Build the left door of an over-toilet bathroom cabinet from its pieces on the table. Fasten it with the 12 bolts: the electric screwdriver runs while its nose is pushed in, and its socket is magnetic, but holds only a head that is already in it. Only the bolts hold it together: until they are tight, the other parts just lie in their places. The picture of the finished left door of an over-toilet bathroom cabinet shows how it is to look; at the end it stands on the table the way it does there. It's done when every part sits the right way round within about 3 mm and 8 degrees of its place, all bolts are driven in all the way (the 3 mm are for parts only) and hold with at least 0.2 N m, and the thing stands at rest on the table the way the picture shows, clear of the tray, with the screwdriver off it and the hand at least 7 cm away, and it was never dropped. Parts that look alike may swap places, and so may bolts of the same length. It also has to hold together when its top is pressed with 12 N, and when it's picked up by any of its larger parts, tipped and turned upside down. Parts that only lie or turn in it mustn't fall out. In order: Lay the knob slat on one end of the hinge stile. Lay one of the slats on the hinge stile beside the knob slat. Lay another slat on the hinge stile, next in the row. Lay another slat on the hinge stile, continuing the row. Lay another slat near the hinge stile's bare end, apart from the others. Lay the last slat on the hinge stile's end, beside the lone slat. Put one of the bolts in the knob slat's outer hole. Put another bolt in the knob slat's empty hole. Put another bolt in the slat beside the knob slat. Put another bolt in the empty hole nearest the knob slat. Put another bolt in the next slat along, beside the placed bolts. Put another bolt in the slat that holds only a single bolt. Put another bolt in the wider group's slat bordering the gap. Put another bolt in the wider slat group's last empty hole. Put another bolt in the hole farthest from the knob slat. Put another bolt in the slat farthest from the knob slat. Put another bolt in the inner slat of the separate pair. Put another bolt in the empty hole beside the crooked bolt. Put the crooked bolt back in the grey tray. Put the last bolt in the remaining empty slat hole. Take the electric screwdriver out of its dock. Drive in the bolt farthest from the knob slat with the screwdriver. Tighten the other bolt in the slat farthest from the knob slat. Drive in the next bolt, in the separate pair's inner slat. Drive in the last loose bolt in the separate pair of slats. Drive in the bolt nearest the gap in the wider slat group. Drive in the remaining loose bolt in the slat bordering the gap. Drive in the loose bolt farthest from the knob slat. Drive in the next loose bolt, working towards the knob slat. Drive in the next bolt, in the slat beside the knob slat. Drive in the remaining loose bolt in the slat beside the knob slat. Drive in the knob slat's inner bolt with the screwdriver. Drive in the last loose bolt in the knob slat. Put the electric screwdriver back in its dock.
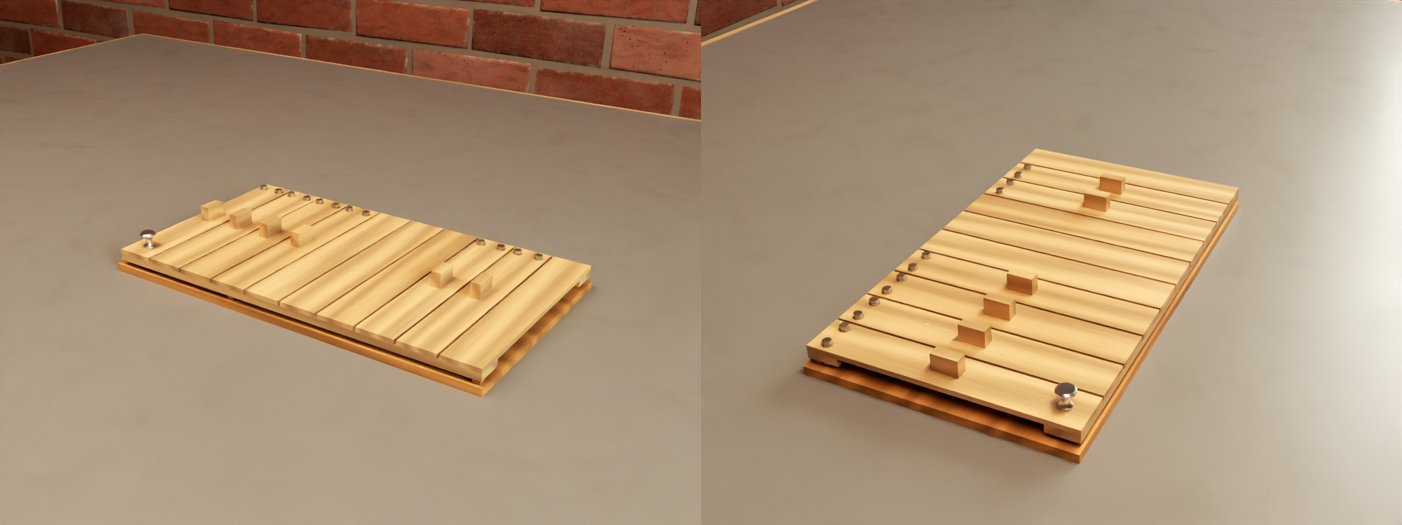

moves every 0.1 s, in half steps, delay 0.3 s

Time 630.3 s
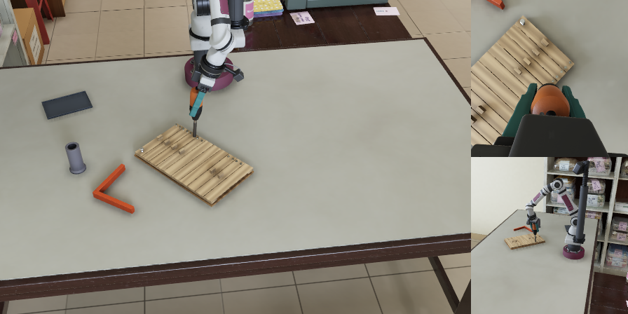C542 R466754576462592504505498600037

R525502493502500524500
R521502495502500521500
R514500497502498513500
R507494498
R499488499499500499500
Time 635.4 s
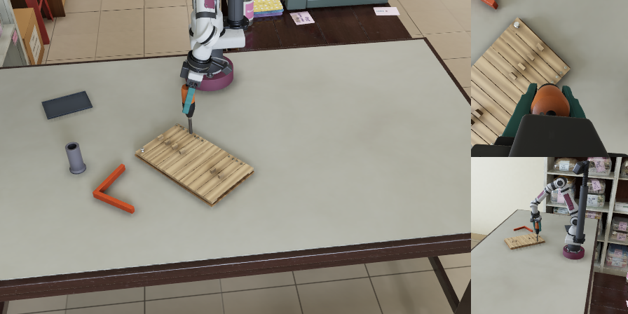C542 R460753580473596501505500600037

hold
hold
hold
hold
hold
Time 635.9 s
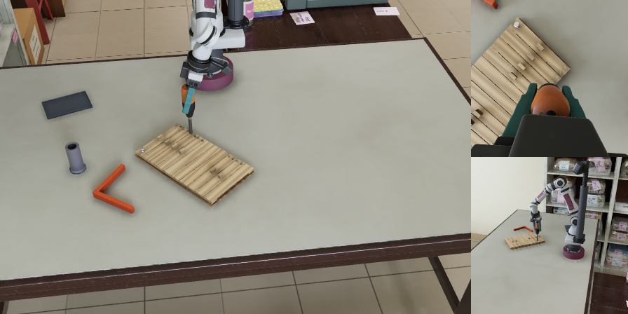C542 R460753580473596501505500600037

hold
hold
hold
hold
hold
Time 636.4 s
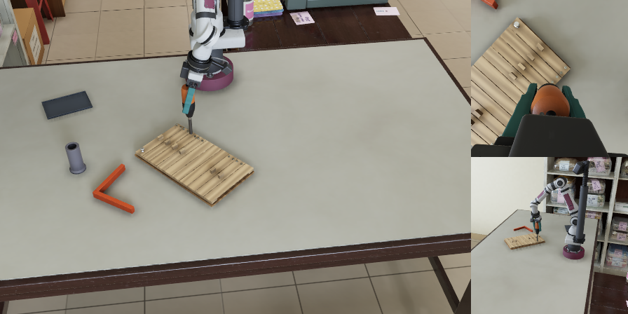C542 R460754580473596501505500600037

hold
hold
R500506500
hold
hold
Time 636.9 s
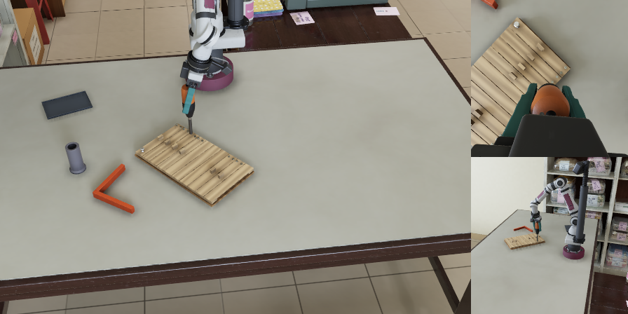C542 R460754580473596501505500600037

hold
hold
hold
hold
R497506500
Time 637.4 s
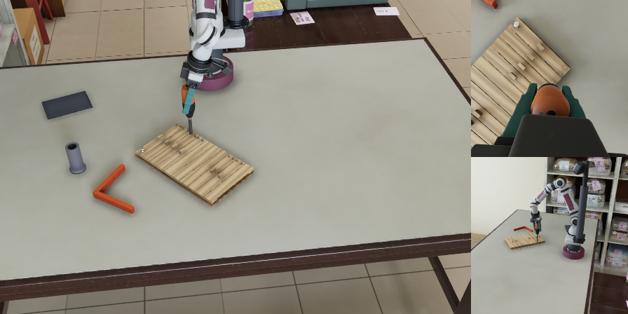C542 R460754580473596501505500600037

hold
R500506500
R500504500500500500500
hold
hold
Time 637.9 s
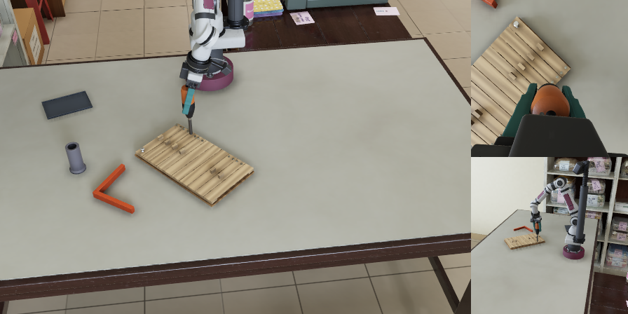C542 R460754580474597501505500600037

R500506500
hold
hold
hold
hold
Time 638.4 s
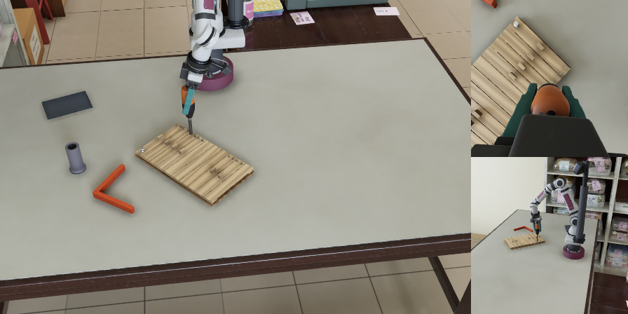C542 R460754580474596501505500600037

hold
hold
R499506501
hold
hold
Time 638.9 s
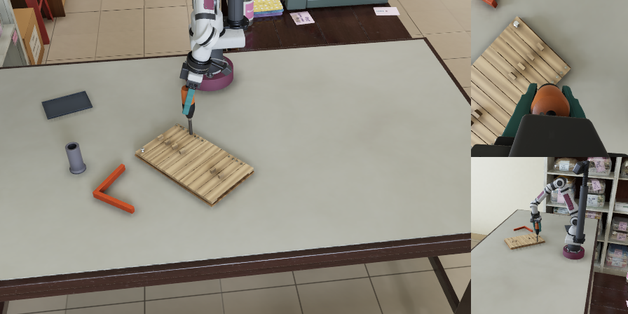C542 R460754580474596501504500600037

hold
R500506500
hold
hold
hold
hold
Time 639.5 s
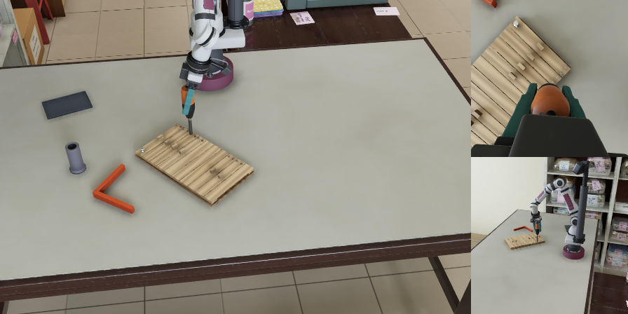C542 R460755580474597501505500600037

R500506500
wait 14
R500504500
R500498500499500501500
R504492498500500506500
R511494497502500513500
R520498496502500521500
R525498496504500525500
R528500496507500525500
